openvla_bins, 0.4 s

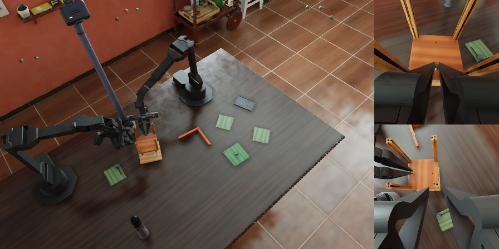R -263 76 1290, 46 42 78, 23 79 -56, 24. L -213 47 1423, 11 98 18, -99 12 -10, 6. Camera 1317, -3 -57 -82

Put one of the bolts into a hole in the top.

128 128 128 128 128 128 92 125 129 129 128 127 127 7
